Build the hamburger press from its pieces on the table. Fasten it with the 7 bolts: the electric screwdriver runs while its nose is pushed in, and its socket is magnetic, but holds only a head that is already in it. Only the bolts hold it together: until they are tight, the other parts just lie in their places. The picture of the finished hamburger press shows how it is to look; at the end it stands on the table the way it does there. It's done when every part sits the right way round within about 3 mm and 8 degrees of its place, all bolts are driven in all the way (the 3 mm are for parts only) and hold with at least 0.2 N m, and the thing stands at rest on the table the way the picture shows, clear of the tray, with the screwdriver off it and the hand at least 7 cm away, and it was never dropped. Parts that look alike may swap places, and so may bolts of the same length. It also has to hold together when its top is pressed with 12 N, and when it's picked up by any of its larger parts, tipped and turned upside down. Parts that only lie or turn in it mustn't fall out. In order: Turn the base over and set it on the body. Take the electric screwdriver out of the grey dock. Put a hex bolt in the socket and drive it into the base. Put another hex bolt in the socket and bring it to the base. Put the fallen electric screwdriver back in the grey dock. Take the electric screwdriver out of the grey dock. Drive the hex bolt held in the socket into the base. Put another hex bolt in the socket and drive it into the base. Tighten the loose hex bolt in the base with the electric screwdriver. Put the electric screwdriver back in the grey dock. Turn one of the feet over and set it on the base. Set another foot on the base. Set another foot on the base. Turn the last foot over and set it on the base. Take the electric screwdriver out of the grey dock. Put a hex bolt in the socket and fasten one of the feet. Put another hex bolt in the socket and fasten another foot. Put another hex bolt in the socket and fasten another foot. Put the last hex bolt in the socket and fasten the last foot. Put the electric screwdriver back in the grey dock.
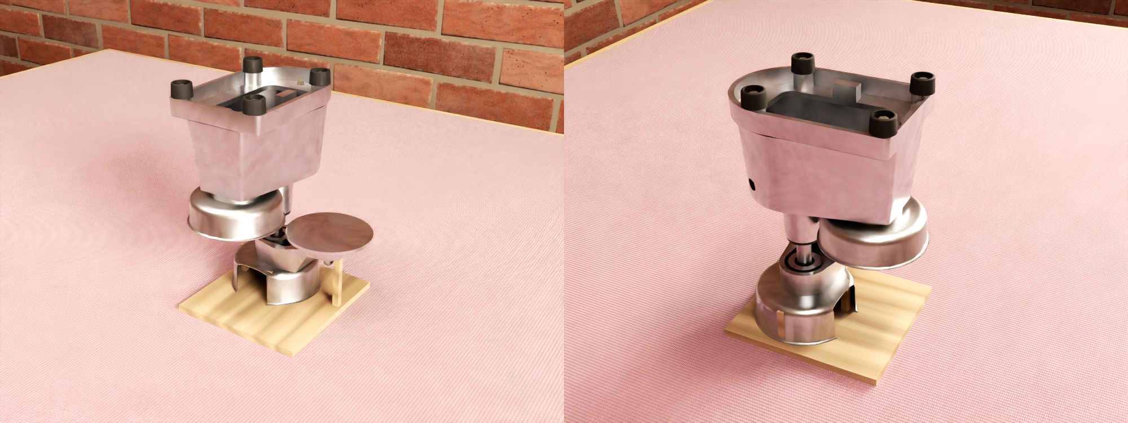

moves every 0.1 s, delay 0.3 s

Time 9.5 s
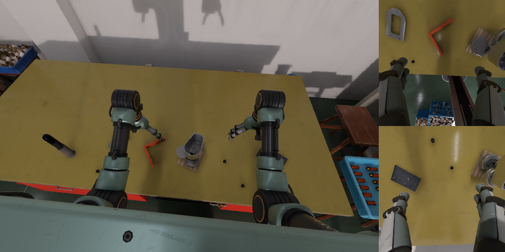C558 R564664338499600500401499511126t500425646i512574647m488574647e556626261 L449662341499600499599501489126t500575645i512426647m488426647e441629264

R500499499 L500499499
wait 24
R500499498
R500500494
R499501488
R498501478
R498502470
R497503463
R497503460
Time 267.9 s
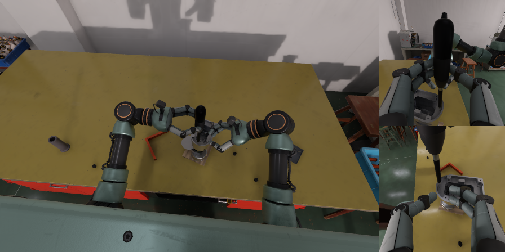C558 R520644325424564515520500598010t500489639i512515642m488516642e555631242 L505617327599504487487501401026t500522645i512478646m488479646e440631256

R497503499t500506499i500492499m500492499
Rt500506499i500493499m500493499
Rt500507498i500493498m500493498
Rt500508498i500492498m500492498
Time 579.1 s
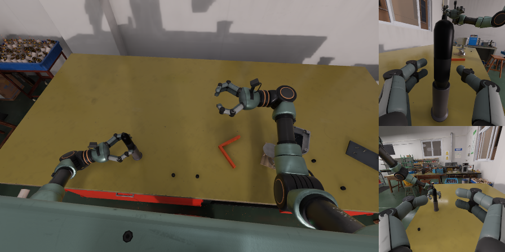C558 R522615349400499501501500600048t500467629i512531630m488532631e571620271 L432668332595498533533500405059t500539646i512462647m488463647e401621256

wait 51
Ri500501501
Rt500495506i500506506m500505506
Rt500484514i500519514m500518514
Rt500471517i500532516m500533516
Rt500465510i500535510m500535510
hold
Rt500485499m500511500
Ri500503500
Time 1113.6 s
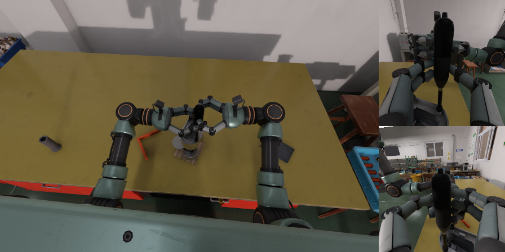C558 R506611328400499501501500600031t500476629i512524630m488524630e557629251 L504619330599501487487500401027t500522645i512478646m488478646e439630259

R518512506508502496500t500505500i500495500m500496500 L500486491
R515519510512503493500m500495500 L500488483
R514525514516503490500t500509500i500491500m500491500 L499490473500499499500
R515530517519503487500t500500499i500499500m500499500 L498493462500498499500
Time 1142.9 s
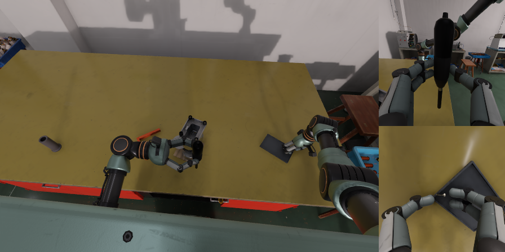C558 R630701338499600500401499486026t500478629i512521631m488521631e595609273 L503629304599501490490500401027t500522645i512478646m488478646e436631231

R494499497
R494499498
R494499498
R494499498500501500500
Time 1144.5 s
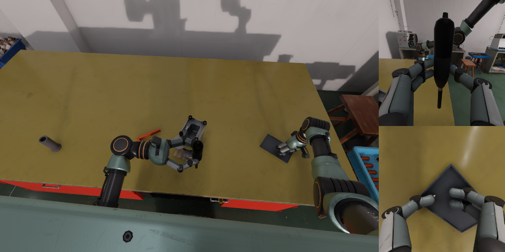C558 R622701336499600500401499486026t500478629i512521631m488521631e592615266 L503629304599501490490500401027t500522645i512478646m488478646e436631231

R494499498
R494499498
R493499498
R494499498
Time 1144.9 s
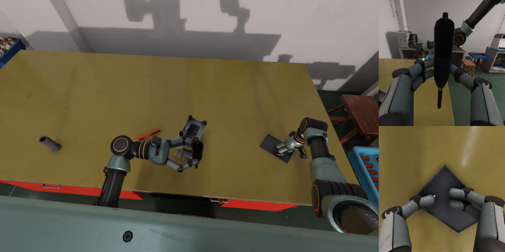C558 R620701336499600500401499486026t500478629i512521631m488521631e591616265 L503629304599501490490500401027t500522645i512478646m488478646e436631231

R496498498
R498498499
hold
R499499499
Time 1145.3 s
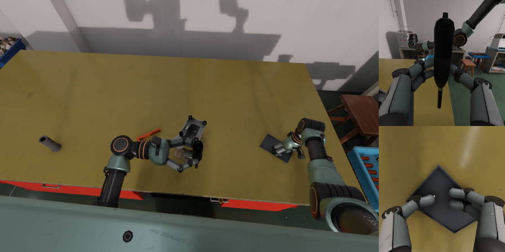C558 R617701335499600500401499486026t500478629i512521631m488521631e590618263 L503629304599501490490500401027t500522645i512478646m488478646e436631231

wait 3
R500498499
R500497499
R500495499
R501492498
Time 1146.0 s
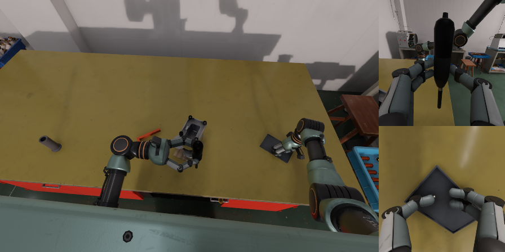C558 R617701335499600500401499486026t500478629i512521631m488521631e590618263 L503629304599501490490500401027t500522645i512478646m488478646e436631231

R503489496
R505486495
R506484492
R506484491
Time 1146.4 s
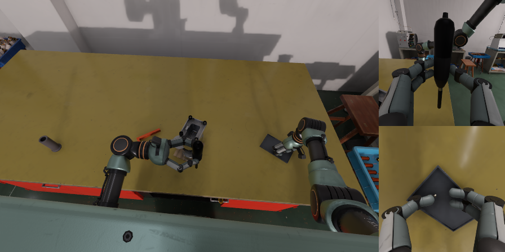C558 R618698335499600500401499486026t500478629i512521631m488521631e591618262 L503629304599501490490500401027t500522645i512478646m488478646e436631231

R505486491
R503491493
R502494495
hold
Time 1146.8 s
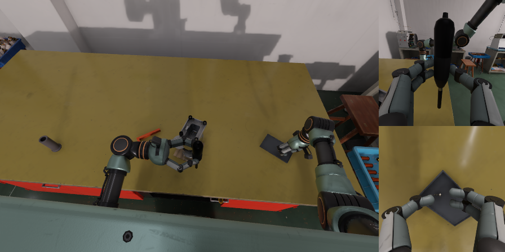C558 R620693332499600500401499486026t500478629i512521631m488521631e594618257 L503629304599501490490500401027t500522645i512478646m488478646e436631231

hold
hold
hold
hold
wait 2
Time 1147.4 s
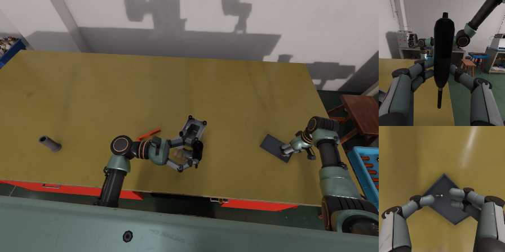C558 R621691331499600499401499486026t500478629i512521631m488521631e595618256 L503629304599501490490500401027t500522645i512478646m488478646e436631231

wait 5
Lt500479492
hold
hold
Lt500478491
hold
hold
hold
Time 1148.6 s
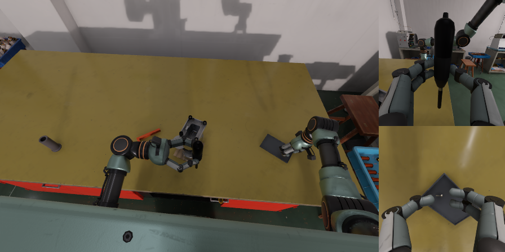C558 R621691331499600499401499486026t500478629i512521631m488521631e595618256 L503629304599501490490500401027t500522645i512479646m488478646e436631231

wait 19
R500499499500501500500t500501500i500499500
R500499500500504500500t500504499i500497499m500498499
R500498500501510500500t500507498i500495498m500495498
R500499500501518499500t500511495i500492496m500491496
R501499500500526499500i500492497m500492497
R502499502500533500500t500510495i500491496m500491496
R502500502500538500500t500507498i500493498m500493498
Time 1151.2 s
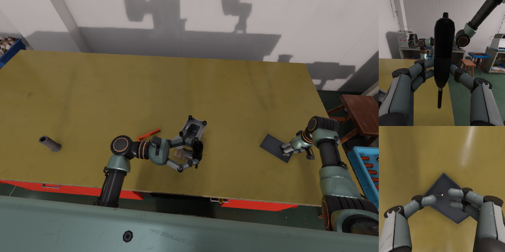C558 R621691331499600500400499500015t500484627i512516629m488517629e595618256 L503629304599501490490500401027t500522645i512479646m488478646e436631231

R502501502500540500500t500506498i500494498m500493498
R502500502500541500500t500504500i500495500m500495500
R503500501500542500500t500493506i500505505m500505505
R503500501500541500500m500506505
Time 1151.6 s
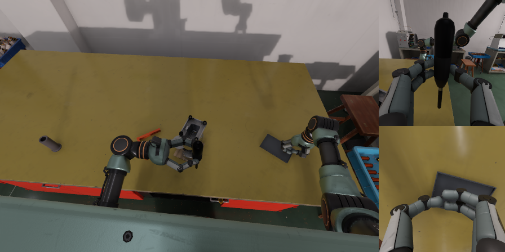C558 R622692331499600500413499549000t500494623i512507626m488508625e595617258 L503629304599501490490500401027t500522645i512479646m488478646e436631231

R503500501500542499500t500492505
R502500501500541499500
R502500501500541500500
R502500501500542500500
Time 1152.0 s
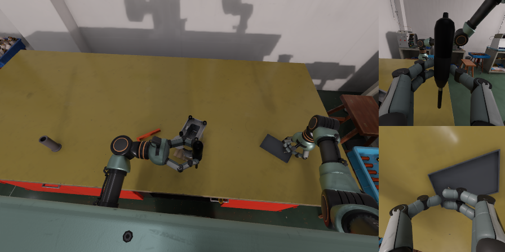C558 R624693332499600500456500590006t500488629i512511630m488511630e595617260 L503629304599501490490500401027t500522645i512479646m488478646e436631231

R503499502500542499500
R502500502500540499500
R502500501501536500500
R501500500501529500500
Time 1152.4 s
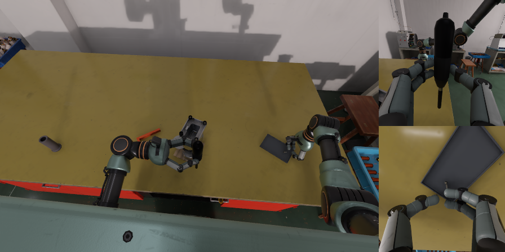C558 R624693332500600500513500599008t500487629i512512630m488512630e595616261 L503629304599501490490500401027t500522645i512479646m488478646e436631231

R501499500500520500500
R500499500500513500500
hold
Li500519493
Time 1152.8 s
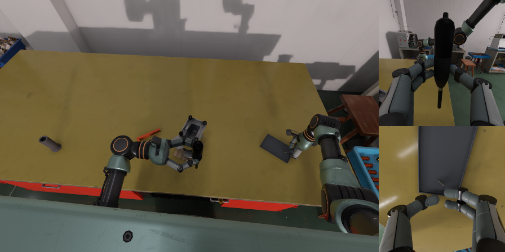C558 R625694333499600500553500585008t500487629i512512630m488512630e595615263 L503629304599501490490500401027t500522645i512479646m488478646e436631231

hold
hold
hold
hold
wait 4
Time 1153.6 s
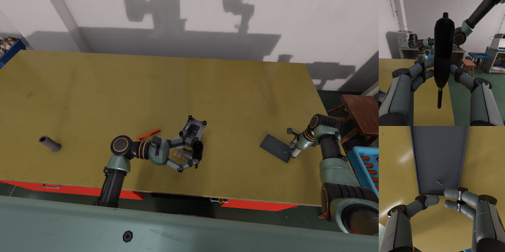C558 R625694333499600500557500582008t500487629i512512630m488512630e595615263 L503629304599501490490500401027t500522645i512479646m488478646e436631231

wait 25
R499499499
R498502500500501500500
R497506500
R496510501500502499500 Lt500477490
R496512501500503499500
R497512501
R498510499501501500500
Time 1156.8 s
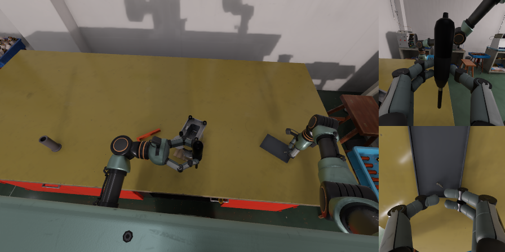C558 R624696334500600500558500581008t500487629i512512630m488512630e594615264 L503629304599501490490500401027t500522645i512479646m488478646e436631231

R499507499
R500504498
hold
R499499499
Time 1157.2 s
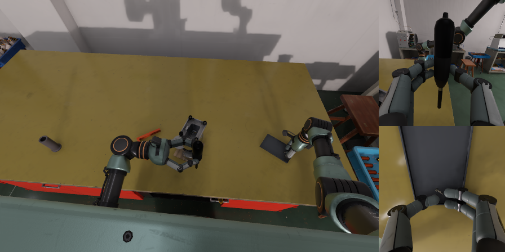C558 R623701334500600501560499580008t500487629i512512630m488512630e593614266 L503629304599501490490500401027t500522645i512479646m488478646e436631231

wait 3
R500499499
hold
hold
R499500499
Rt500506500i500495500m500495500
hold
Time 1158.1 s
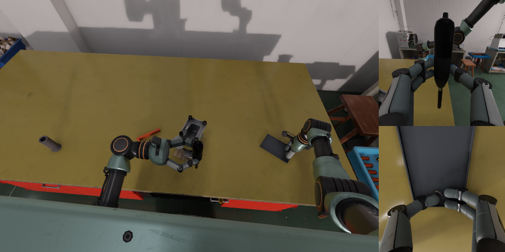C558 R623702334500600501560499580008t500487629i512512630m488512630e593614267 L503629304599501490490500401027t500522645i512479646m488478646e436631231

hold
Rt500504500i500495500m500495500
Rt500500499i500499500m500499500 Lm500516495
R500500499t500502499i500498499m500498499
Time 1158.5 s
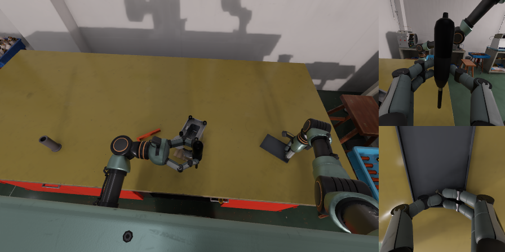C558 R623702334500600501560499580000t500492629i512508630m488508630e593614267 L503629304599501490490500401027t500522645i512479646m488478646e436631231

Rt500504497i500496498m500497498
hold
Ri500498499
Rt500501500i500499500m500499500
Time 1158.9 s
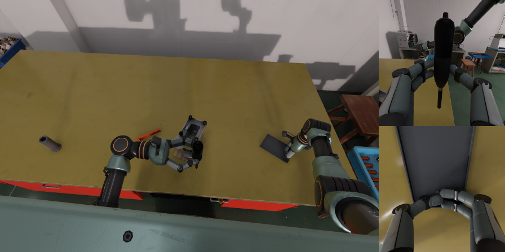C558 R624703334500600501560499580000t500495628i512505629m488505629e593614267 L503629304599501490490500401027t500522645i512479646m488478646e436631231

hold
R499500499
hold
hold
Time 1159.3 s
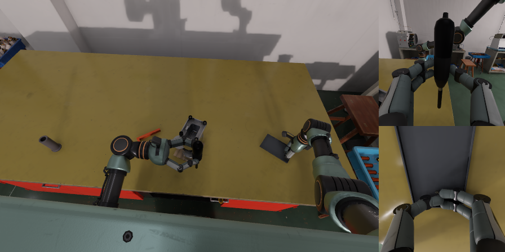C558 R623702334500600501560499580000t500495628i512504629m488504629e593614267 L503629304599501490490500401027t500522645i512479646m488478646e436631231

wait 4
R499499499
R499496499
R499493499
R500489499t500502499
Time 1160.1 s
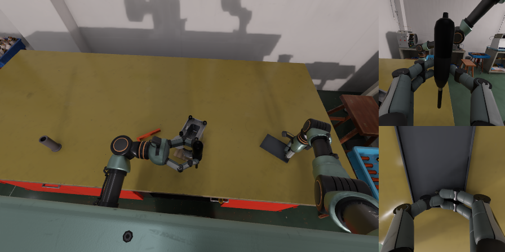C558 R624703334500600501560499580000t500495628i512504629m488504629e593614267 L503629304599501490490500401027t500522645i512479646m488478646e437631231

R500487499
R500488499
R499492499
R499496499
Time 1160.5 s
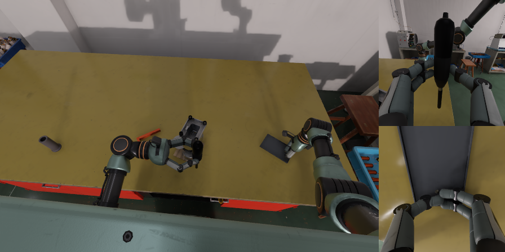C558 R623700334500600501560499580000t500495628i512504630m488504630e593615265 L503629304599501490490500401027t500522645i512479646m488478646e436631231

hold
R499498499
hold
hold
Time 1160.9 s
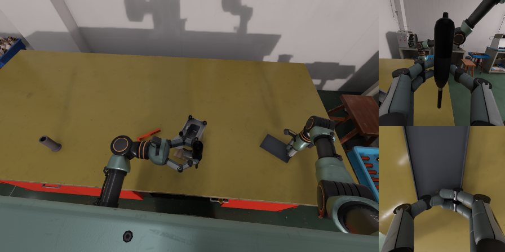C558 R623697334500600501560499580000t500495628i512504630m488504630e594615264 L503629304599501490490500401027t500522645i512479646m488478646e436631231

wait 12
B500509500
B500524500
B500539500
B500545500
B501542500
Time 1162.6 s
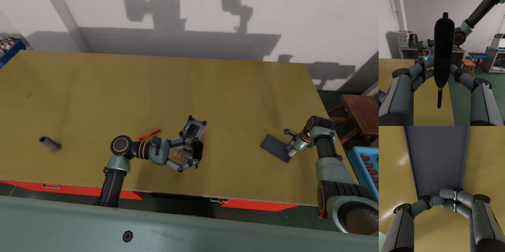C558 R622698334499600501560500580000t500495628i512504630m488504630e590615265 L502629304599501490490500401027t500522645i512479646m488478646e432631231

B501528500
hold
hold
hold
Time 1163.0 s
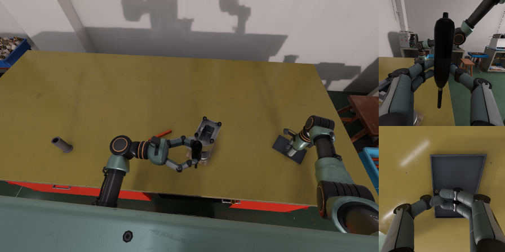C558 R625696334501600501560499580000t500495628i512504630m488504630e596615264 L503629304599500490490500401027t500522645i512479646m488478646e438631231

hold
hold
hold
hold
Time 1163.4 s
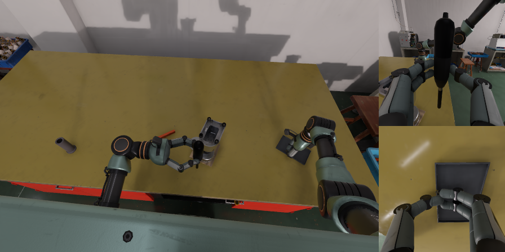C558 R623698334500600501560500580000t500495628i512504630m488504630e592615264 L502629304599501490490500401027t500522645i512479646m488478646e434631231

hold
hold
hold
hold
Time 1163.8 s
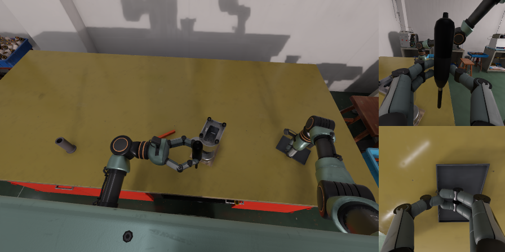C558 R624697334500600501560499580000t500495628i512504630m488504630e595615264 L503629304599500490490500401027t500522645i512479646m488478646e437631231

hold
hold
R496498498500501501500
R492497496501501503500
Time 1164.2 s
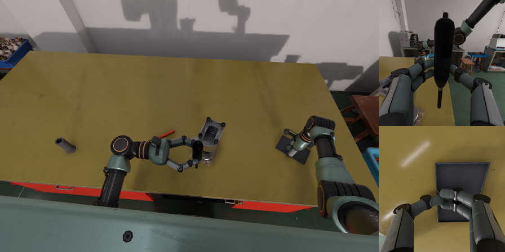C558 R623697334500600501560499580000t500495628i512504630m488504630e594615264 L503629304599501490490500401027t500522645i512479646m488478646e436631231

R484496492501503506500 L499499497
R475495489502505510500 L499498496
R467493485502506513500 L499498495
R461491482503507516500 L499498495
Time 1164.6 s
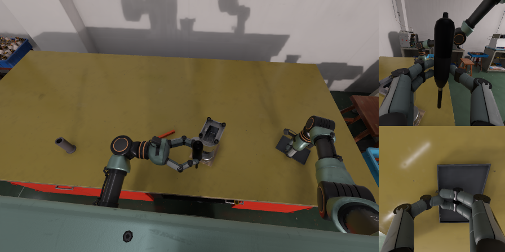C558 R621697333497600502561500579000t500495628i512504630m488504630e594616261 L503629304599501490490500401027t500522645i512479646m488478646e436631230

R458490482503508517500 L499499495
R455491482503509519500 L499499495
R455491483503508518500 L498499495
R453491481503508519500 L498499496
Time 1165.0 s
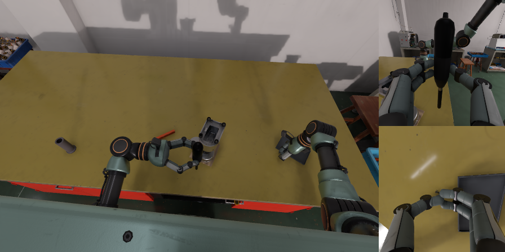C558 R606694328479597506567510573000t500495628i512504630m488504630e595620249 L502629302599501490490500401027t500522645i512479646m488478646e436631229

R453491481503508519500 L498499495
R455491481503508518500 L499499495500500500500
R455491481503509518500 L499499495
R455491481503509518500 L499498495
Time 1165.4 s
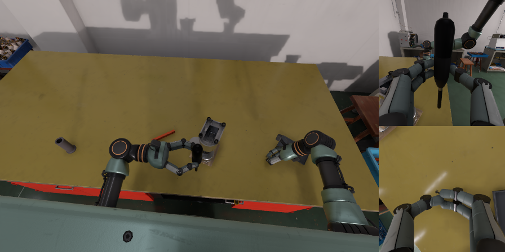C558 R587690321456589514571525566000t500495628i512504630m488504630e595623236 L502629301599501490490500401027t500522645i512479646m488478646e436631228

R454491481503508519500 L499498495
R453492482503508519500i500498499m500498499 L499499496
R455493483503508518500t500502499 L499499496
R455493482503508517500 L499498496
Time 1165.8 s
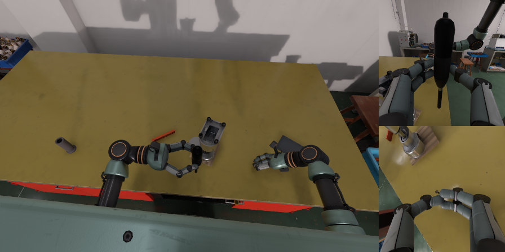C558 R568686315438574524571540558000t500495628i512504630m488504630e592624223 L502629299599501490490500401027t500522645i512479646m488478646e435630226

R453493480504508518500 L499498495
R452493479504508518500 L499499495500500501500
R454493480503508517500 L499499495
R454493480503508517500 L499499495
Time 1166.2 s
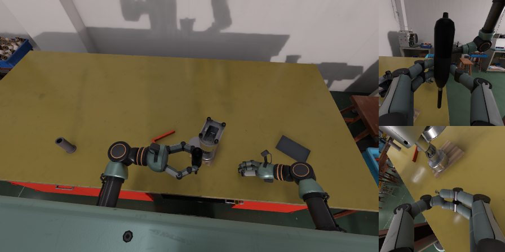C558 R548683308425556535565555552000t500495628i512504630m488504630e583626211 L502629298599501490490500401027t500522645i512479646m488478646e435630225

R455493481503508518500 L501500495
R455493481503508518500 L503502495
R459492482503508516500 L506504496
R463493483502507515500 L509506497
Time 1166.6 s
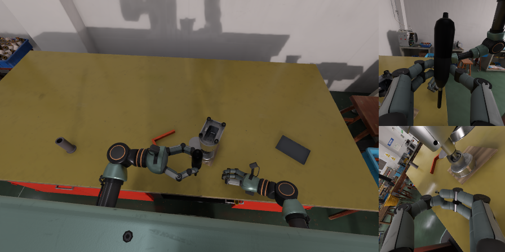C558 R529679301418534547556568548000t500495628i512504630m488504629e568626201 L502629297599502490490500400027t500522645i512479646m488478646e436630224

R471494487502505512500 L511508498i500518494
R481496493502503508500 L510510498
R489497497 L508510499
R495499498 L505509499i500519493
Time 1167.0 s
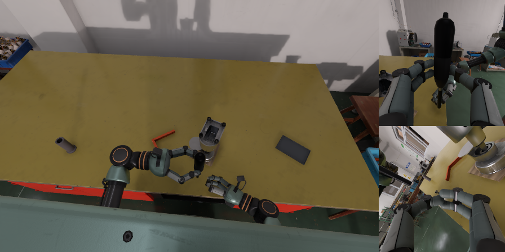C558 R513676295419513557545577545000t500495628i512504630m488504630e554624196 L505631295599502490490500400027t500522645i512479646m488478646e441629222

L503508499
R500500499 L501506499m500517494
L500503499
L500502499
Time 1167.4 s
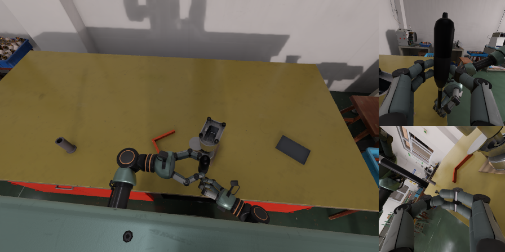C558 R509675293420509559542579546000t500495628i512504630m488504629e550624195 L508636295599501490490500401027t500522645i512478646m488478646e444629222

hold
hold
hold
hold
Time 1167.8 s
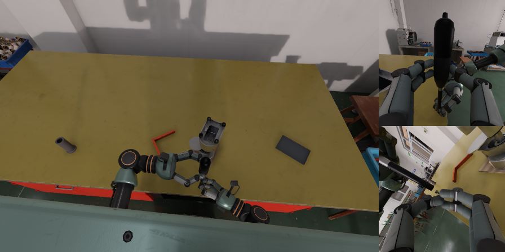C558 R509675293419509559542579546000t500495628i512504630m488504630e551624195 L508638295599502490490500401027t500522645i512478646m488478646e444629222

hold
hold
R500499499
hold
hold
R500499500
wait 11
R500499500506500498500
R500498502515499494500
R501498502517499492500
R501498502513499493500
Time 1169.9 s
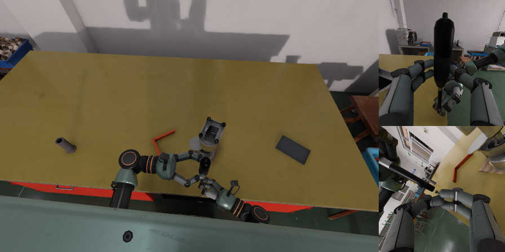C558 R509675294419509559542578546000t500495628i512504630m488504629e551624195 L508638295599502490490500401027t500522645i512478646m488478646e444629222

R501497501507499496500
R500496501502500498500
R499496499492501505500
R498497498481501514500
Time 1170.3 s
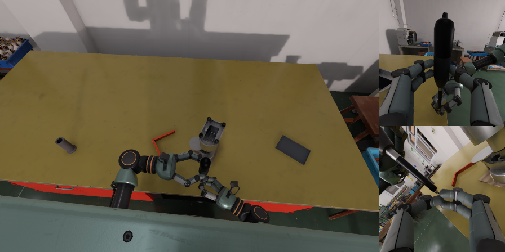C558 R509674294419505559548563561000t500495628i512504630m488504630e551624197 L508638295599502490490500401027t500522645i512478646m488478646e444629222

R498498498482501514500
hold
R500501499
R500503500
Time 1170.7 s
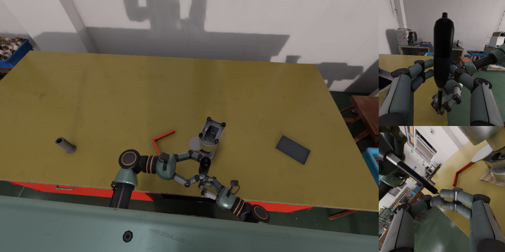C558 R509673294419505559541577550000t500495628i512504630m488504630e551624196 L508637295599502490490500401027t500522645i512478646m488478646e444629222

R500503500
hold
hold
hold
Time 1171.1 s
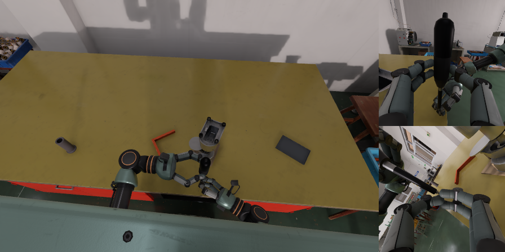C558 R509674294419504559539580547000t500495628i512504630m488504630e551624197 L508638295599502490490500401027t500522645i512478646m488478646e444629222

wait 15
R500499499504499497500
R501499500514495490500
R502498501520493486500
R501496501514495491500
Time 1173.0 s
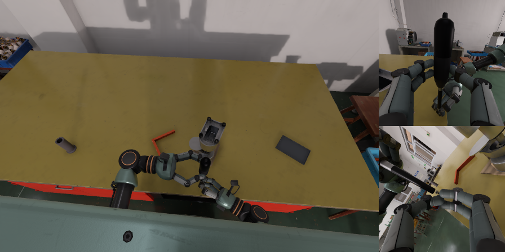C558 R508674294419505559539578548000t500495628i512504630m488504630e551624197 L508638295599502490490500401027t500522645i512478646m488478646e444629222

R500495499502498499500
R499496498486500509500
R499498497479501514500 L499499499
R499499498485501510500
